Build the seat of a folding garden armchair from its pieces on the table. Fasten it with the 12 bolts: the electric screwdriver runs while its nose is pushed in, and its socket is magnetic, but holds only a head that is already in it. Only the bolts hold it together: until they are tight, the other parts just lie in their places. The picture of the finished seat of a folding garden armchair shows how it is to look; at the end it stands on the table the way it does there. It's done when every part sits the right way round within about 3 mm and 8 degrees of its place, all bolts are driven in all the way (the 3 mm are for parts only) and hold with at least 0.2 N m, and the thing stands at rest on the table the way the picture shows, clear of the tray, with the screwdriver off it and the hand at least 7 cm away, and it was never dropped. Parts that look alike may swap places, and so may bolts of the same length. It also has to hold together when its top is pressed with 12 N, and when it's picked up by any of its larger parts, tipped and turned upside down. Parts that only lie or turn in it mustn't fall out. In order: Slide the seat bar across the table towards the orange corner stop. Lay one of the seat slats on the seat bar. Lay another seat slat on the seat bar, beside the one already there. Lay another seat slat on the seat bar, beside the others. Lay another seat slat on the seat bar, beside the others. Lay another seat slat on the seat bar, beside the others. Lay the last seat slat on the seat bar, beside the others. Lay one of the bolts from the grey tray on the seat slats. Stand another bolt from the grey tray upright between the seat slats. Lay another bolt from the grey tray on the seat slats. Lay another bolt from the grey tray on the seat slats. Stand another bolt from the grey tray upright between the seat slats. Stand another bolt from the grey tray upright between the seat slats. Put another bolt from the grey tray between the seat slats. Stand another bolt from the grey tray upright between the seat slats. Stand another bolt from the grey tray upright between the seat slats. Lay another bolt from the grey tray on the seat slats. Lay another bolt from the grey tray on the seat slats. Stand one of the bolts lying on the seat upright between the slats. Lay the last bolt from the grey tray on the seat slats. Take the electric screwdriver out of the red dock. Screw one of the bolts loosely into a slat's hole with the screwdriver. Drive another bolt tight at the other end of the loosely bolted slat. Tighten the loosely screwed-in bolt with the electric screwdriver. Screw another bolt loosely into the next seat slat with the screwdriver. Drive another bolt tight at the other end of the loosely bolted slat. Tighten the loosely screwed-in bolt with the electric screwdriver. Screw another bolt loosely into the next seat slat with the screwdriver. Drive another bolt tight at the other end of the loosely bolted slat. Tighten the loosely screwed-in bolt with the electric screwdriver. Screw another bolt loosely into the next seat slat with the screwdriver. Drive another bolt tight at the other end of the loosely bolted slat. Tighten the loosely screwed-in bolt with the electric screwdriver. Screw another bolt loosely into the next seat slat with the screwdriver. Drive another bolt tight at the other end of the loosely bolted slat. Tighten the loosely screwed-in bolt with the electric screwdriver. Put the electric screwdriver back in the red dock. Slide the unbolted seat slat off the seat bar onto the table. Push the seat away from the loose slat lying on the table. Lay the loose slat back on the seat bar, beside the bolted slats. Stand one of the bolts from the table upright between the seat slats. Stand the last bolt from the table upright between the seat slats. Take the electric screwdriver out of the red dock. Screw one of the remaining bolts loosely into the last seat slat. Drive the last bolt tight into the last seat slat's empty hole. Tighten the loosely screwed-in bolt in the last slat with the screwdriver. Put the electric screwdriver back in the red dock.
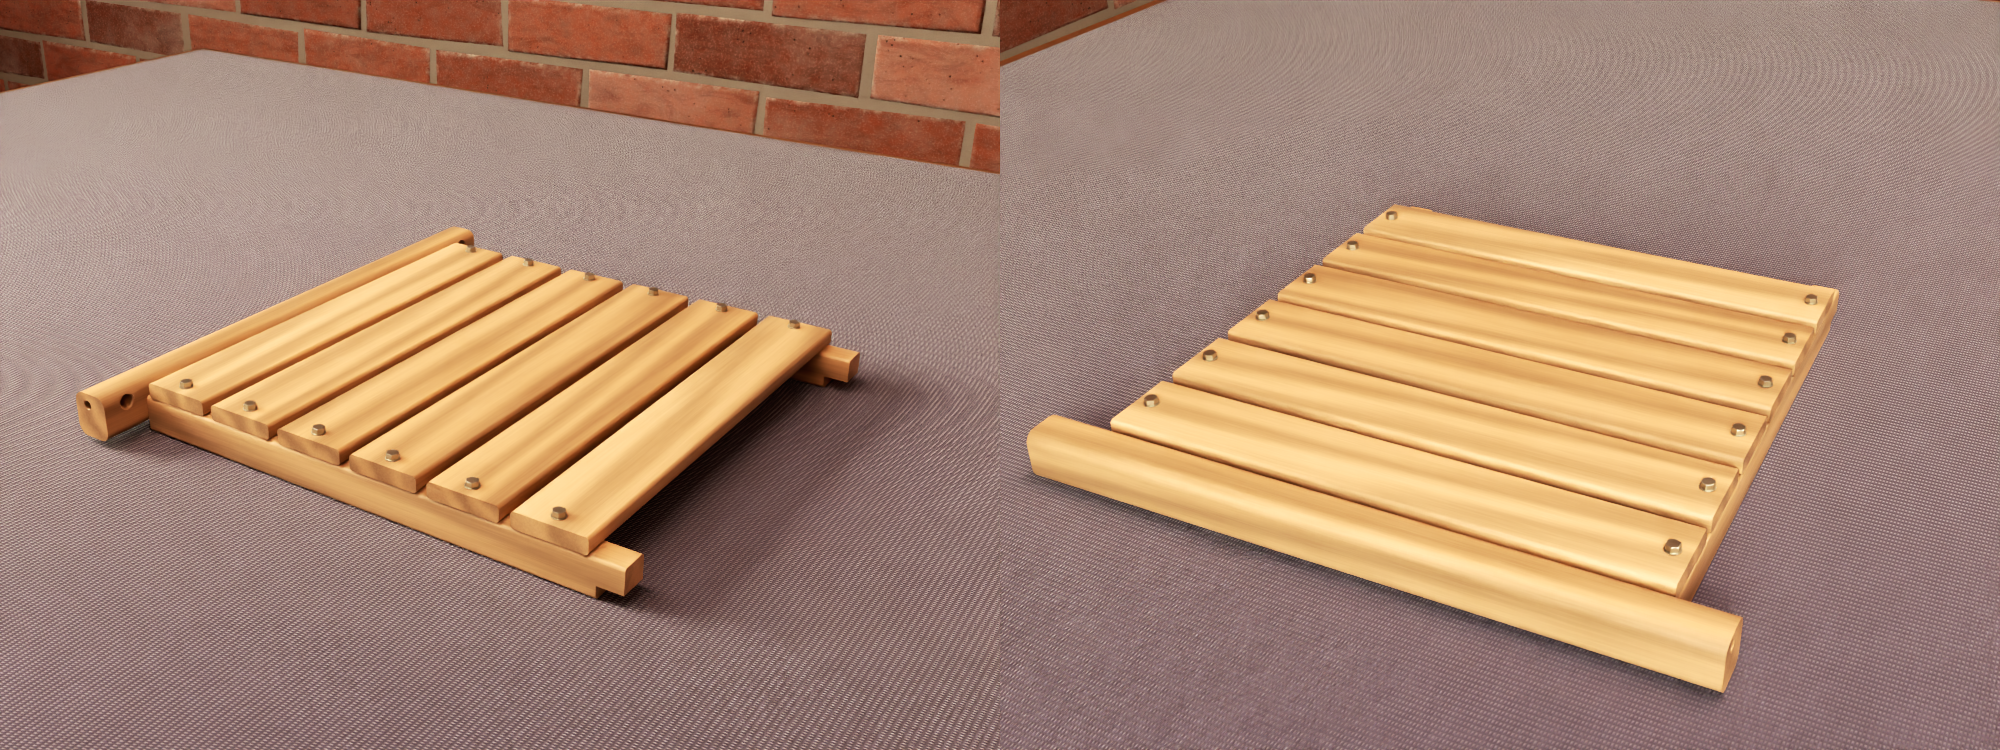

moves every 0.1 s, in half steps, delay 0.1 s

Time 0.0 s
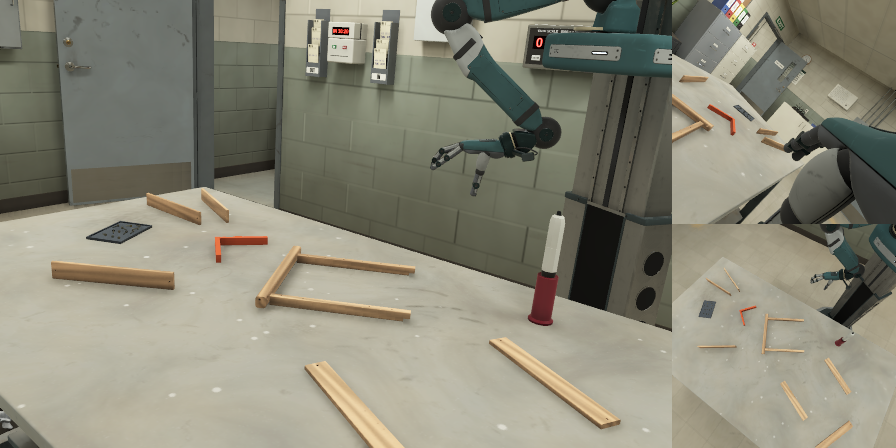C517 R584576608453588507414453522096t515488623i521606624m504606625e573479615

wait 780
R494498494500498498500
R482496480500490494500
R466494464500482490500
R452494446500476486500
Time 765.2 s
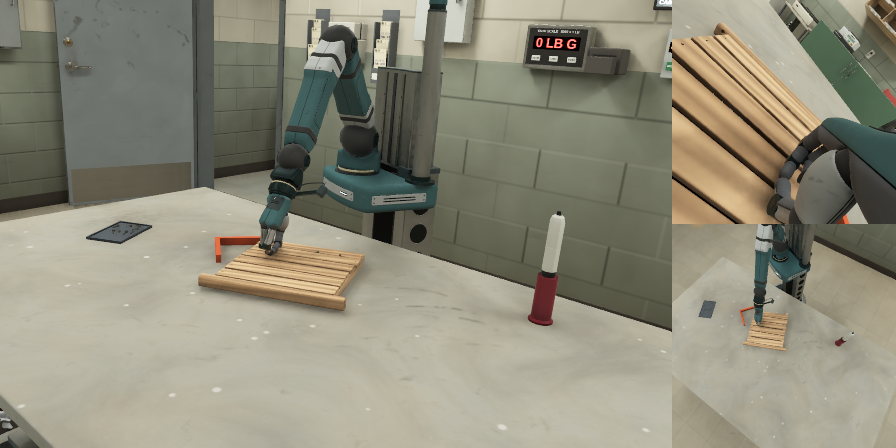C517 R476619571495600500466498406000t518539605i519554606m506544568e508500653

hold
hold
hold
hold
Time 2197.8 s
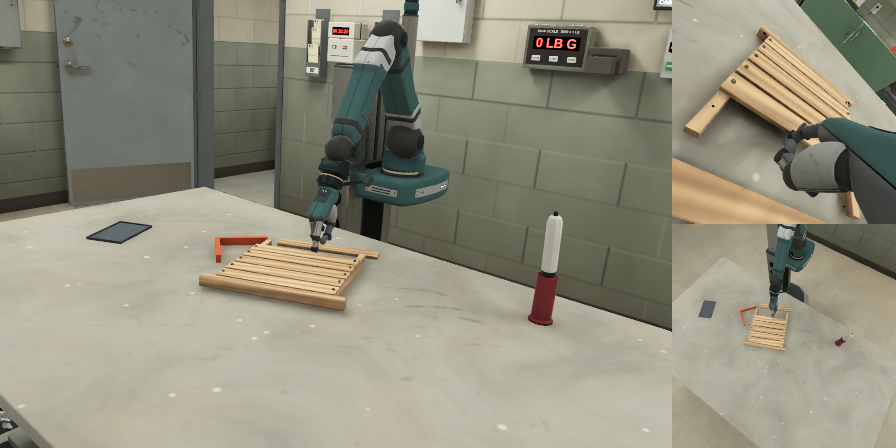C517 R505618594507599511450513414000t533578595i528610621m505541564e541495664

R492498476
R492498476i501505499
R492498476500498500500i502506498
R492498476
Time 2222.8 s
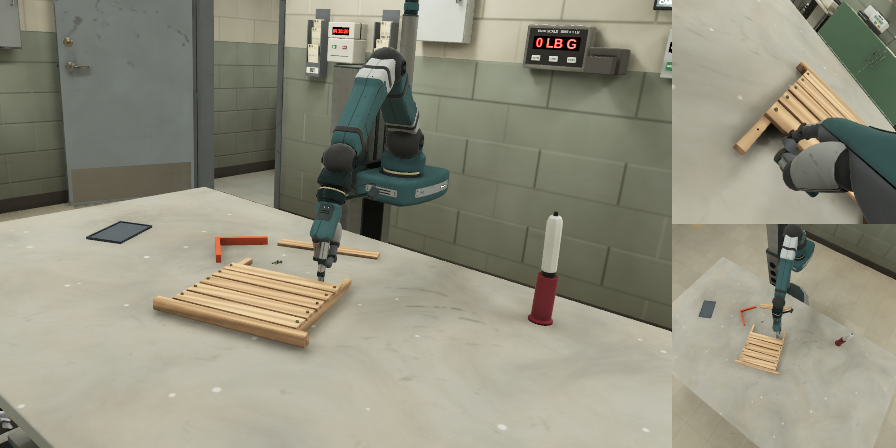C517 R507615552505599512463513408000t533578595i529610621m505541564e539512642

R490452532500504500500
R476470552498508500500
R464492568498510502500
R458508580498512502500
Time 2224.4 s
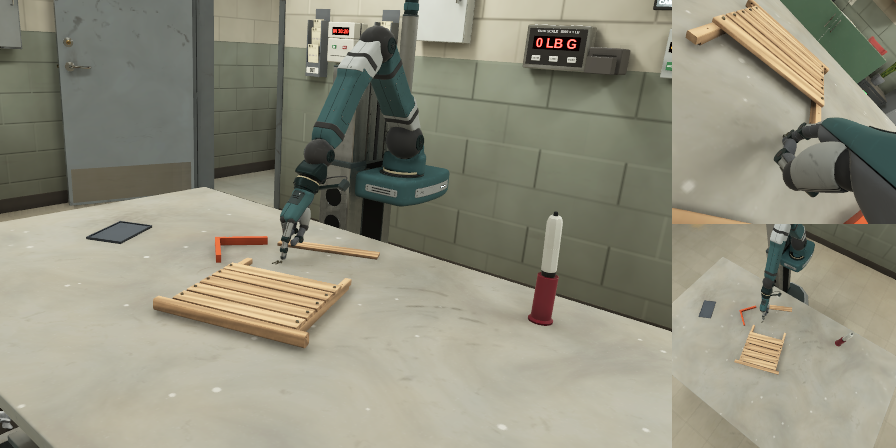C517 R488621592505600506442508419000t533578595i529610621m505541564e533499661

R500500486500498500500
R504500486
R504500486500498500500
R504500486500498502500
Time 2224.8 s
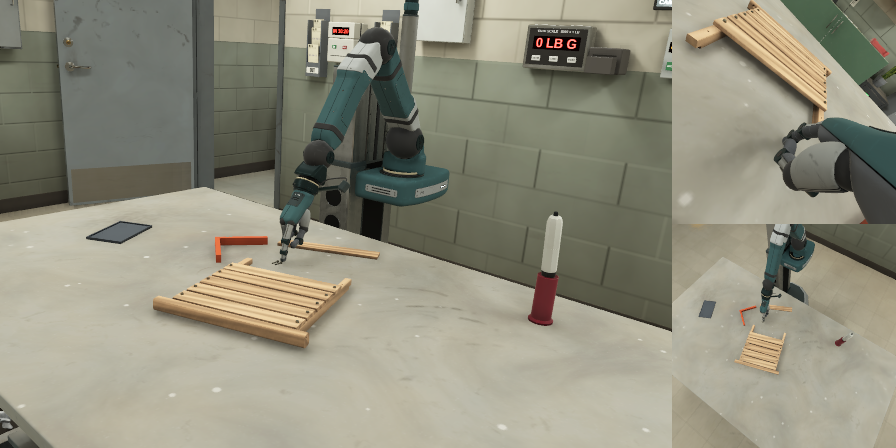C517 R489621589505600506443508418000t533578595i529610621m505541564e533500660

R504502488500498502500
R502502490500498500500
R502500490
R500500496
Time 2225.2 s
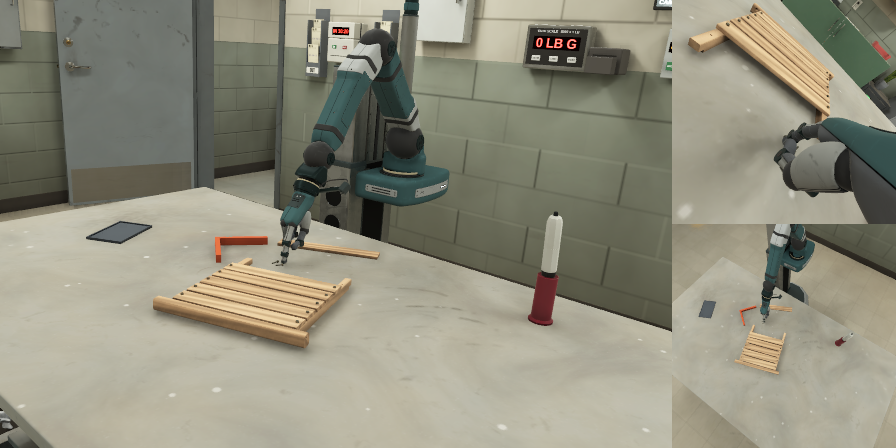C517 R489621587504600506444508418000t533578595i529610621m505541564e533501658

R498500502
R492500506
R488498506500502500500
R488500506500504500500
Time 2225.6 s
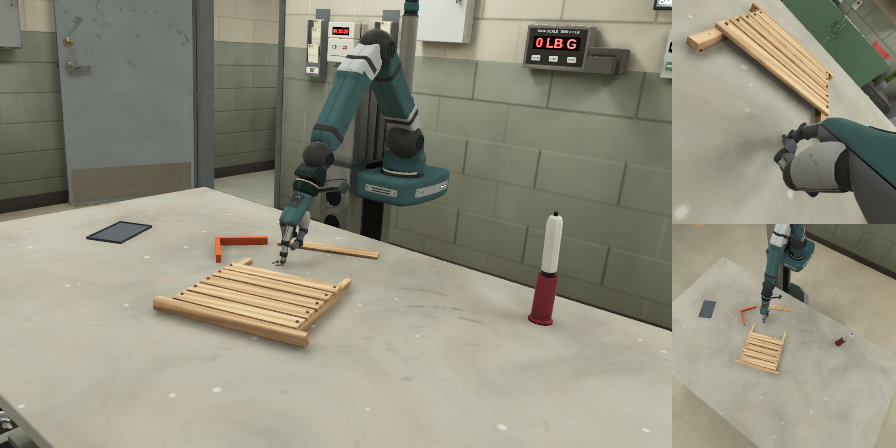C517 R488621587504600507444508418000t533578595i529610621m505541564e533501659

R490500510
R492500512500502500500
R494498514500502500500
R494498512500502500500
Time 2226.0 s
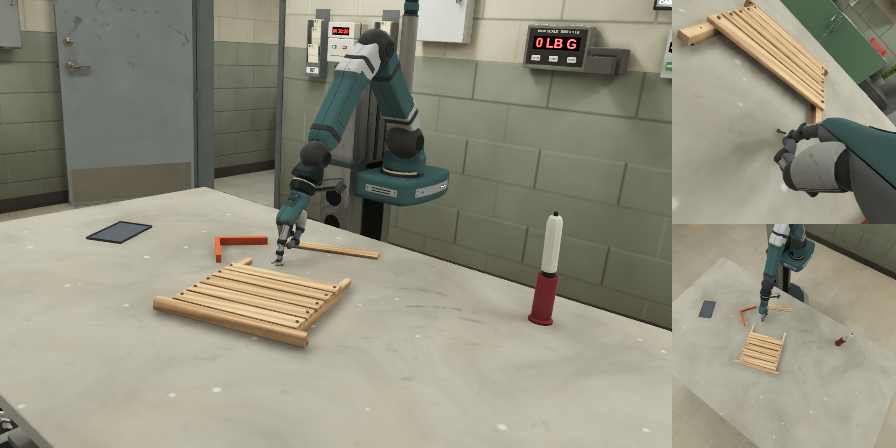C517 R486621589504600506442508419000t533578595i529610621m505541564e532501659

R492500510500504500500
R490502510
R488502508500504500500
R486500508
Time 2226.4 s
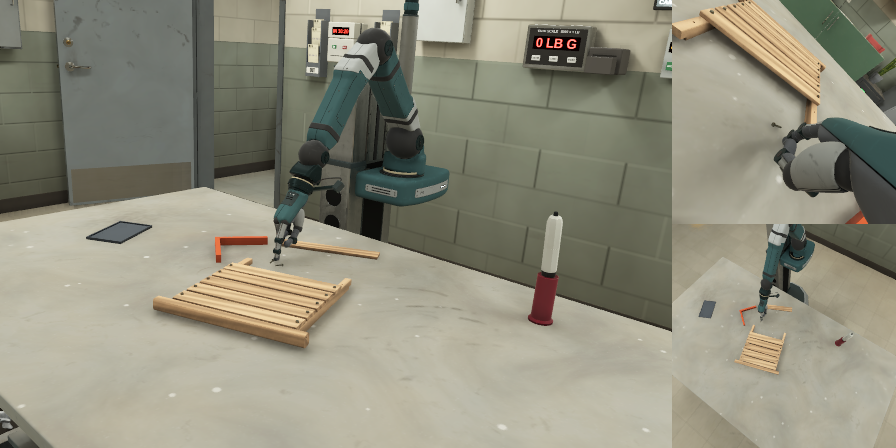C517 R485621591505600506440508420000t533578595i529610621m505541564e532501660

R486500506
R486500504500502500500
R486500502
R488500500500502500500
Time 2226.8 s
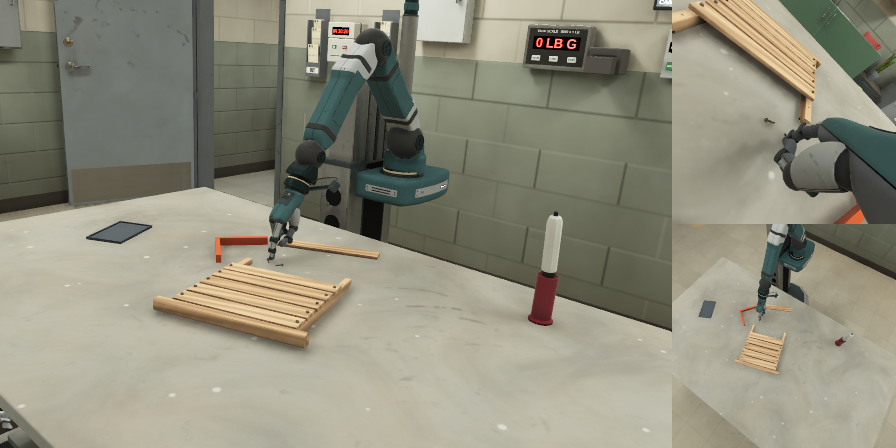C517 R482621592505600506439508421000t533578595i529610621m505541564e530501660

R488498498
R496490500
R504478506
R518464512
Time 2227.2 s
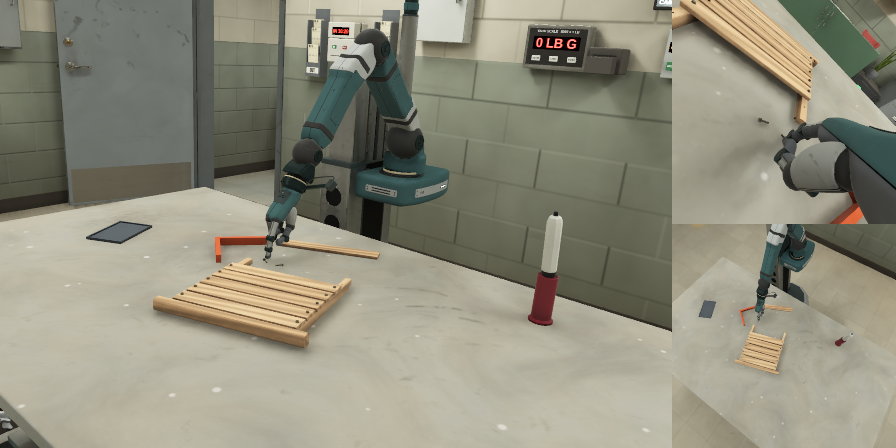C517 R480620592505600506438508422000t533578595i529610621m505541564e530501661

R530456514500498500500
R542454518500496500500
R548456520500494500500
R544462516500494500500
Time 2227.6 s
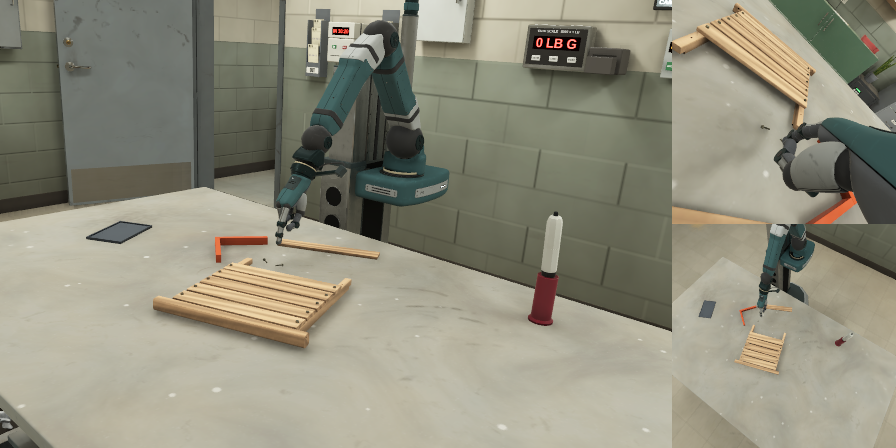C517 R488610596504600506440507420000t533578595i529610621m505541564e538494669

R534470510
R520482504
R510494502
hold
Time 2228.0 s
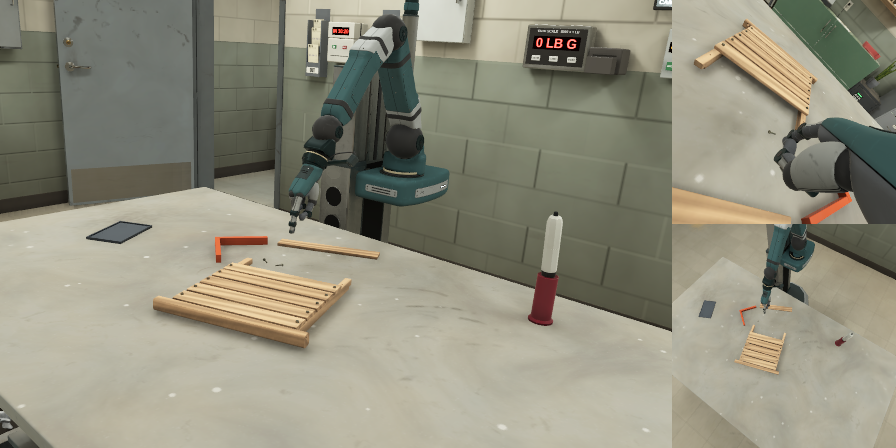C517 R493606597504600506442507419000t533578595i529610621m505541564e542491672

R502500498500498500500
hold
R500500500
hold
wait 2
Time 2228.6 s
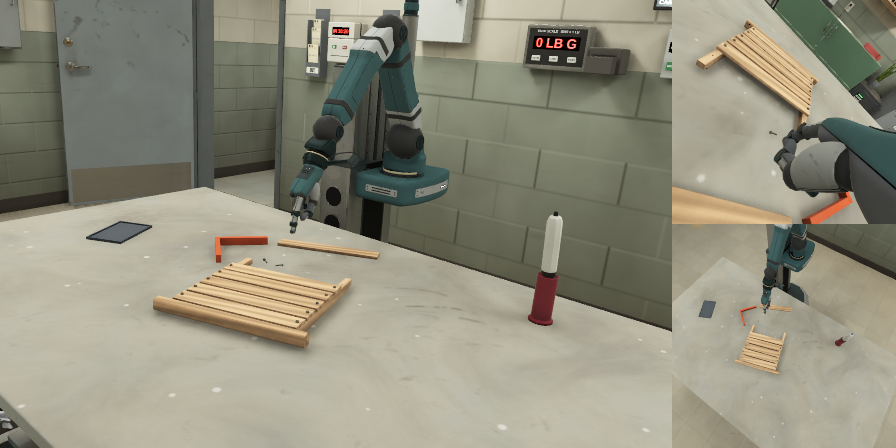C517 R493606597504600506442507419000t533578595i529610621m505541564e542491672

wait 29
R496506494
R492520480
R486534468
R480544462500498500500
R480546464
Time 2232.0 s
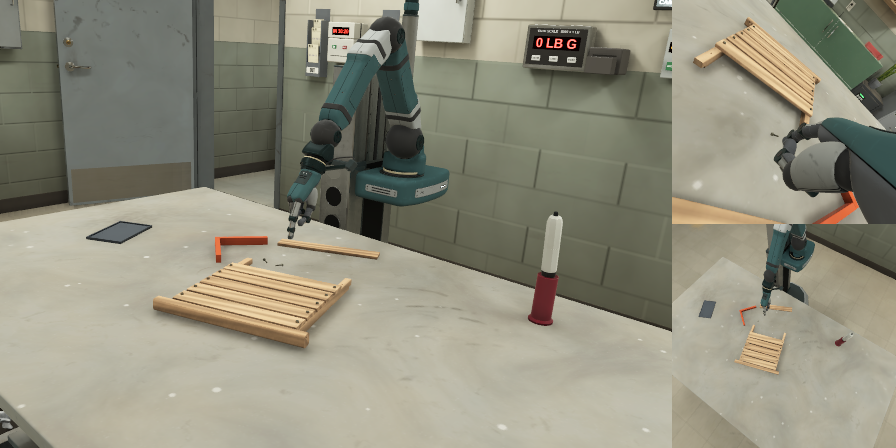C517 R491609594504600506442507419000t533578595i529610621m505541564e539493668

R484542472
R490534482
R494526492
R498518494
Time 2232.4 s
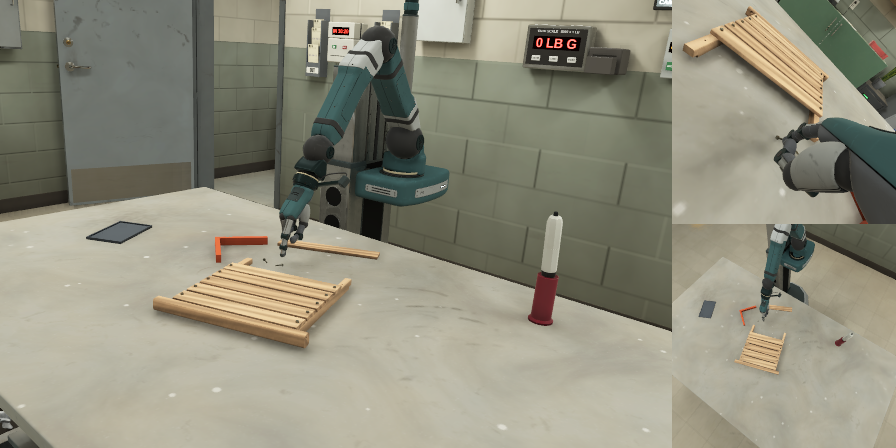C517 R488618588504600506443508418000t533578595i529610621m505541564e534500660

R502510492500498500500
R504504490
R504500490500498500500
R504500492
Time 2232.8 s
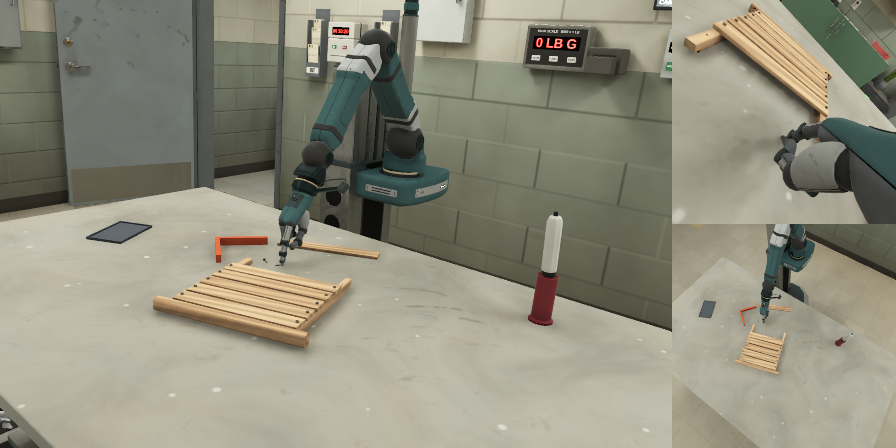C517 R488621586504600506444508418000t533578595i529610621m505541564e533502658

R504502492
hold
hold
hold
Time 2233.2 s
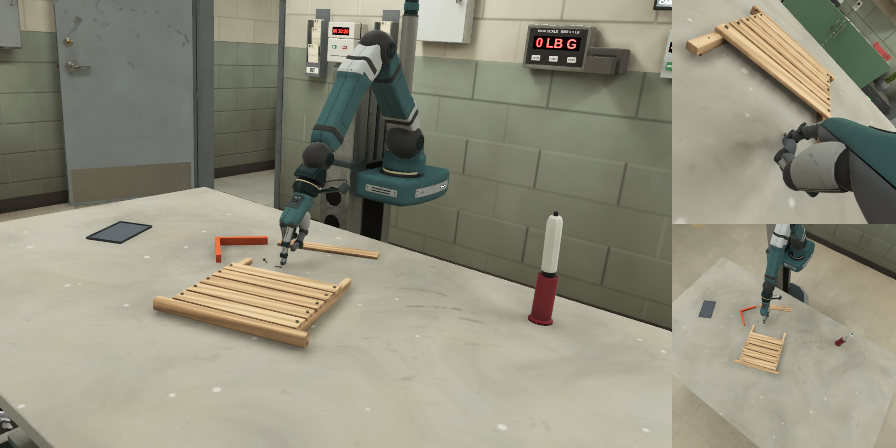C517 R489621585504600506444508417000t533578595i529610621m505541564e533502657

hold
hold
hold
R500498500
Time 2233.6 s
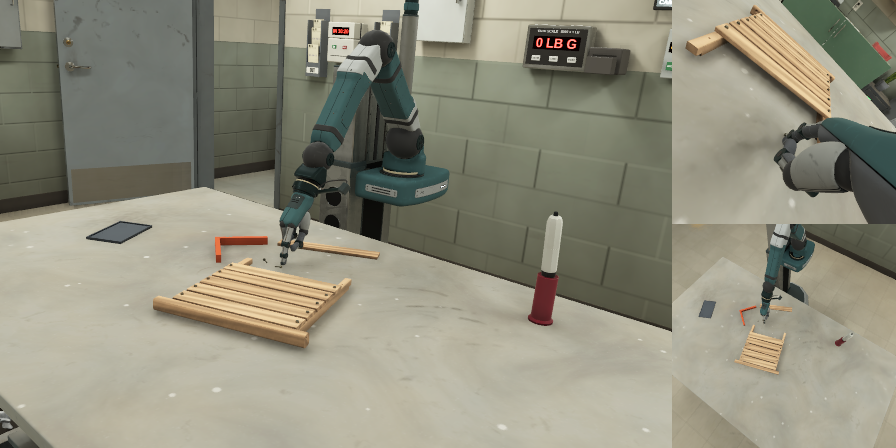C517 R489621585504600506444508417000t533578595i529610621m505541564e533502657

R502490502
R504480506
R508470512
R512462516
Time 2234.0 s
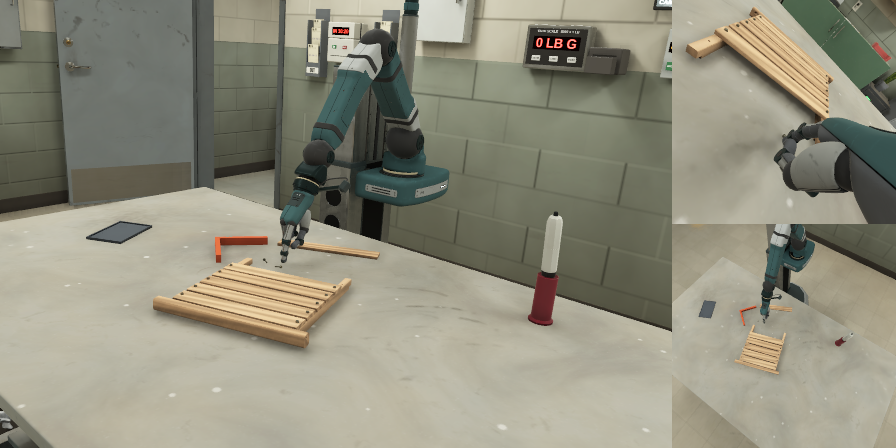C517 R489618585504600506444507417000t533578595i529610621m505541564e534500660

R518454522500498500500
R524450526
R524456526
R520470520
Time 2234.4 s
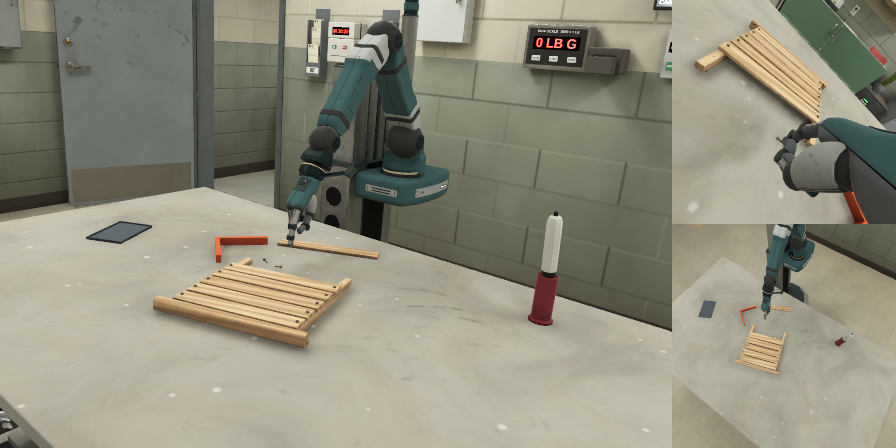C517 R492610589504600506445507417000t533578595i529610621m505541564e539495666

R510484510
R504494504
hold
hold
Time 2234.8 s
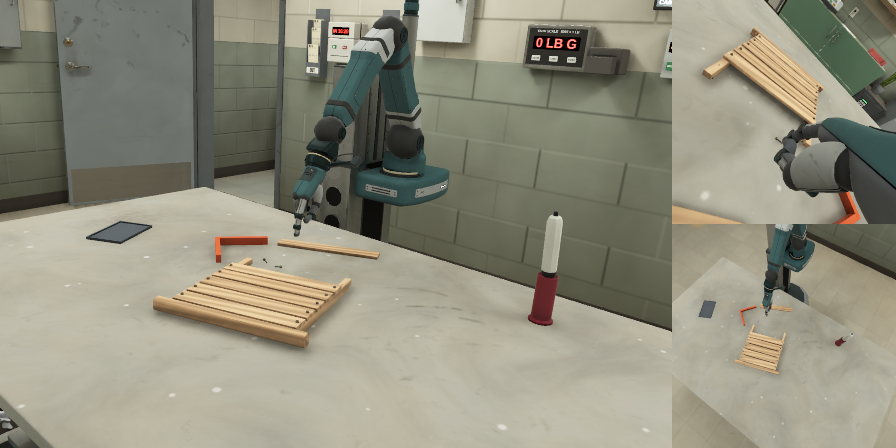C517 R495606592504600506445507417000t533578595i529610621m505541564e541492670

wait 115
Rt499496505i498499501
Rt497479520i494498502m500500503
Rt491446532i490497503m501501505
Rt488429526i491496502m501501507
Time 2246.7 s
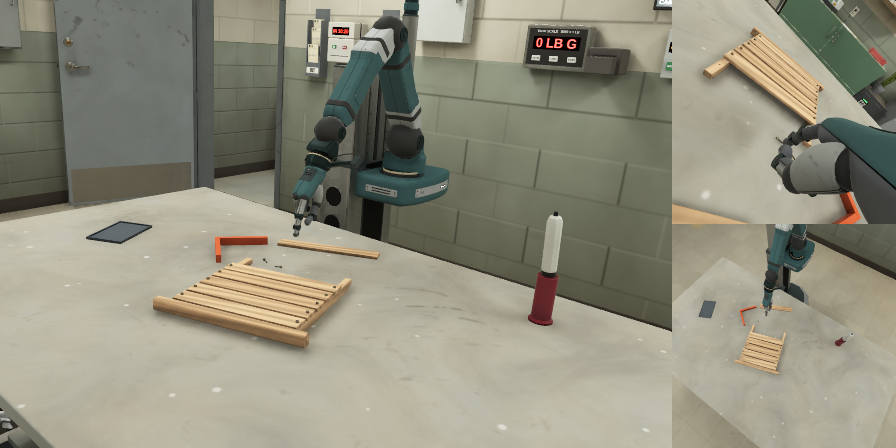C517 R495606592504600506445507417000t532567607i525610622m505541565e541492670

Rt485432510i492497501m501501506
Rt489455497m500502505
Rm500502504
hold
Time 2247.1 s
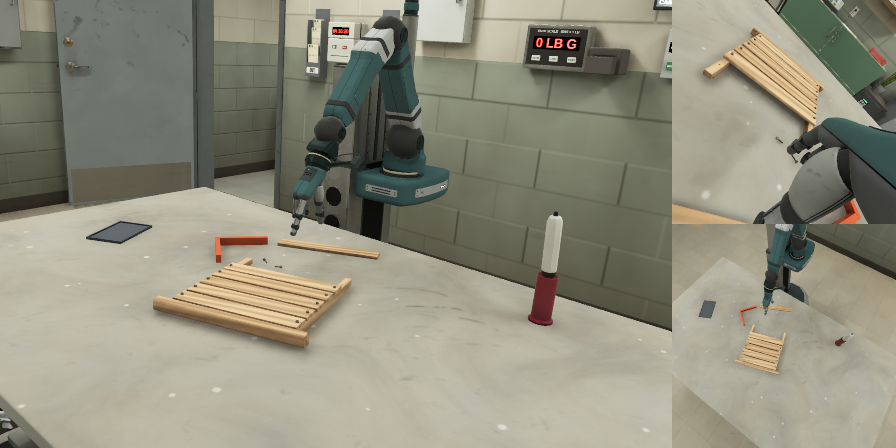C517 R495606592504600506445507417066t516493625i516606623m506542573e541492670

Rm500501501
hold
R506504504500494504500t500515501i500489502
R518510512502486508500t500516500i500488502
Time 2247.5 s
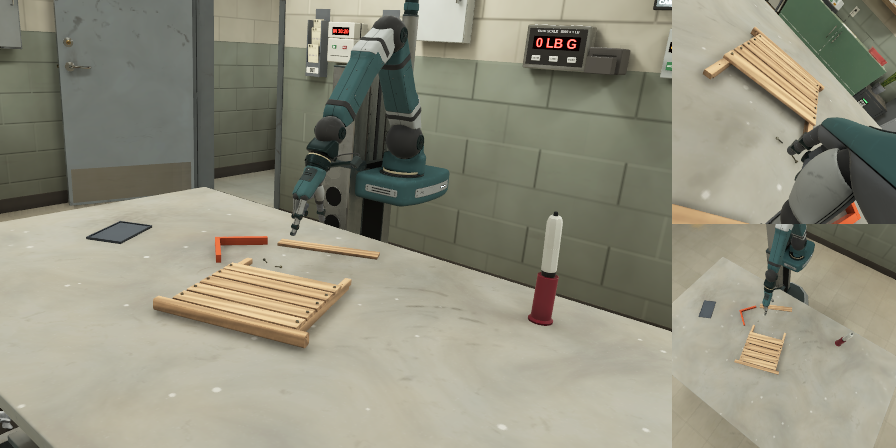C517 R495606592504600506445507417071t515488623i515606624m506544574e541492670

R528516518502478512500t500515497i500485499
R534520520502474516500t500510492i500488492
R536524522500474516500t501512484i500487485
R538524524500474516500t501511490i500490491
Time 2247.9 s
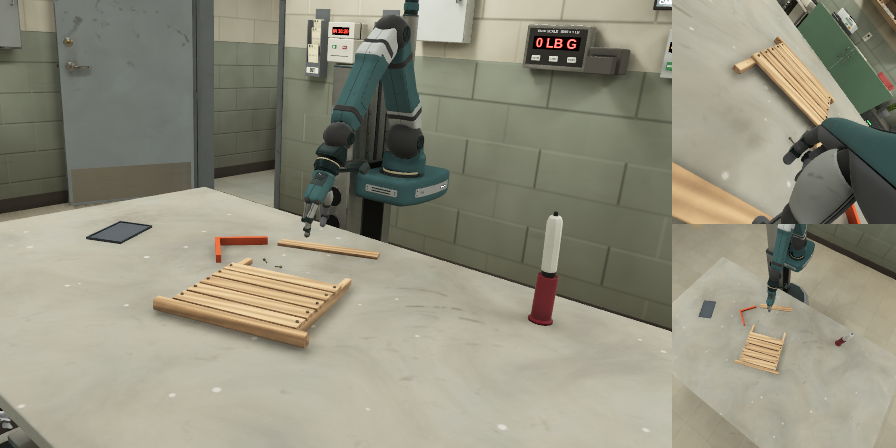C517 R501609596493600507459504409041t515508619i515586621m506544574e543491671

R538524524502476516500t500511499i501489497m500500498
R532520518502478514500t501518496i503481492m500500497
R522512512502484510500t502525492i505475487m500500497
R510506506i503482489m500500497
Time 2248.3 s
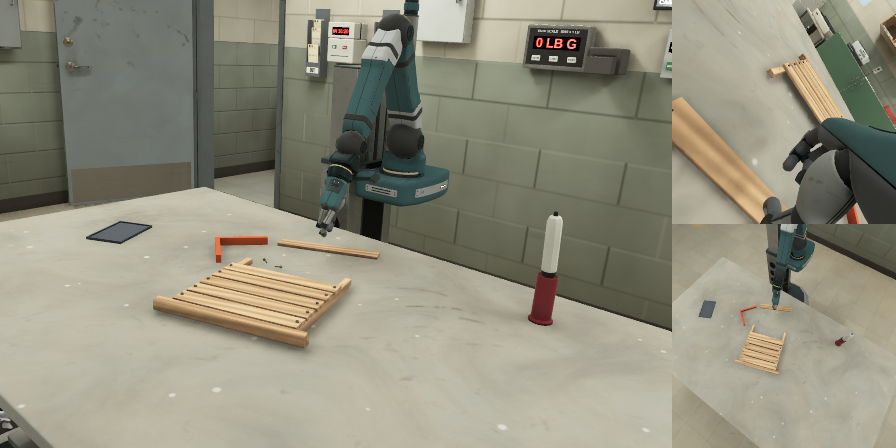C517 R507614600482598506474501403014t517526611i517566610m506544572e545490672

R504502502t499485498i497516501m500500502
Ri496522505m500500502
Rm500500503
Rm500500502
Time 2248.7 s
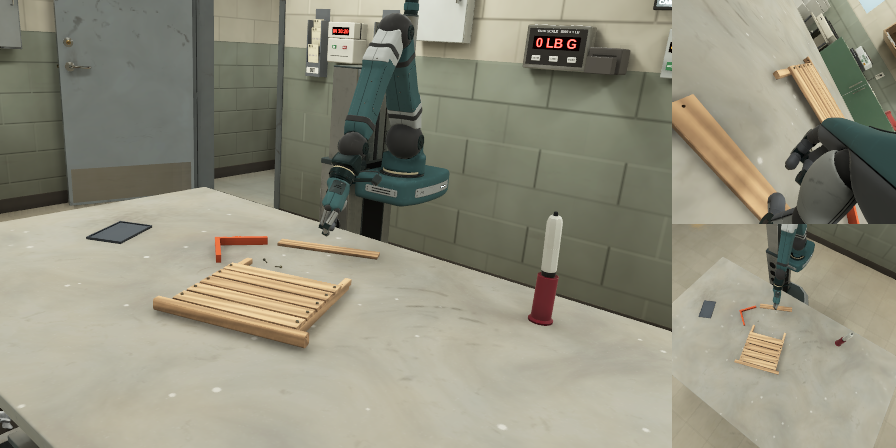C517 R508614601481598506476501403024t516520607i516574608m506544573e546490672

hold
hold
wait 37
R500514500
R500530500
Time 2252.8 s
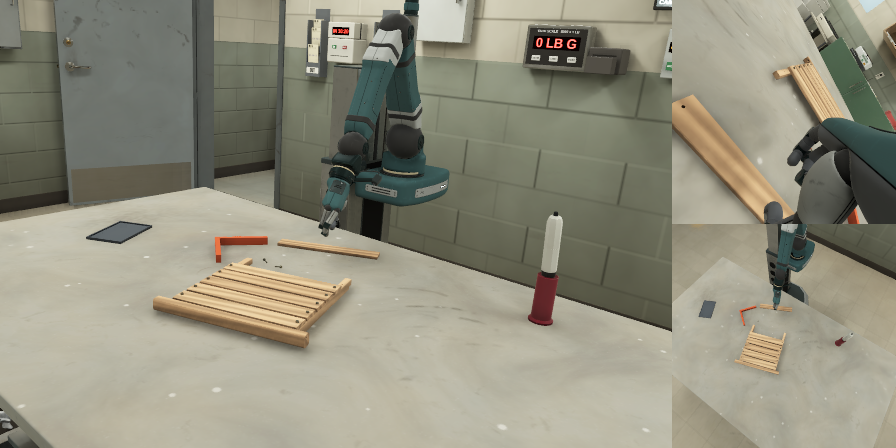C517 R508614601481598505476501403030t516516607i516577608m506544574e546490671

R502542498
R502540498
R502530498
R502520500
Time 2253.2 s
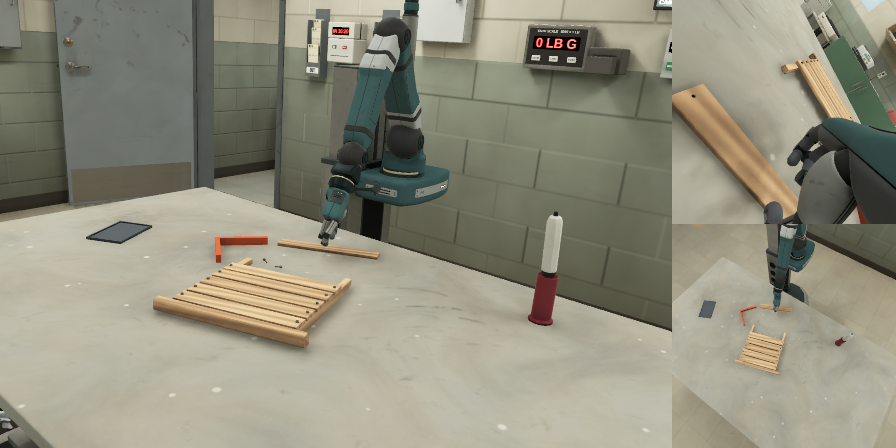C517 R508622601481598506476501403030t516516607i516577608m506544574e542494665

R500514500
R500512500
R500508500
hold
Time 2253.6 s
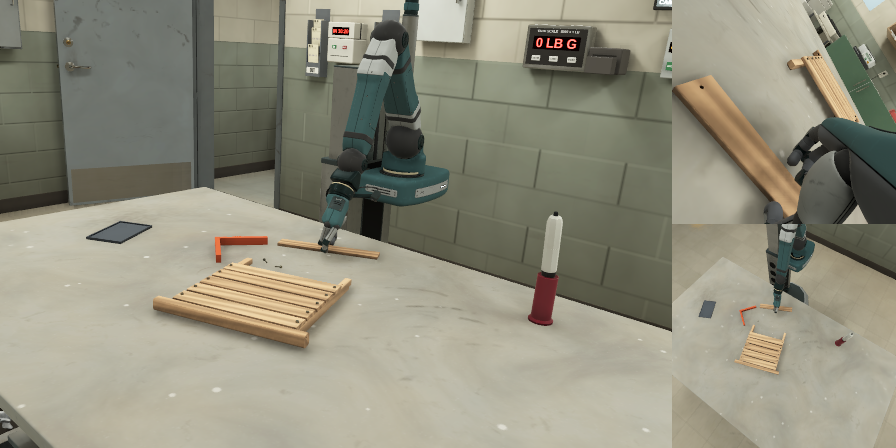C517 R508625601481598506476501403030t516516607i516577608m506544574e541495663

hold
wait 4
R500502500
R500504500
R500504500t500502500i500496500
